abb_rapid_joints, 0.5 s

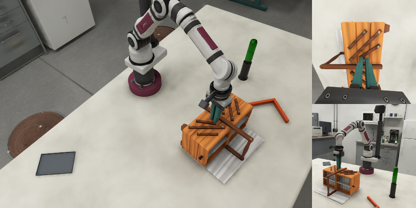R joints 12 33 85 -20 72 -109, 442 -89 174, 0 0 -100, -98 22 0, 6. Camera 645 -603 921, -44 45 -78, 77 64 -6
MoveAbsJ [11.5,33.4,85.1,-19.5,72.3,-108.9], vmax, fine, tool0;
g_MoveTo 6.2;

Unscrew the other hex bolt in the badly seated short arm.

MoveAbsJ [11.5,33.5,85.1,-19.9,72.4,-156.1], vmax, fine, tool0;
g_MoveTo 5.0;
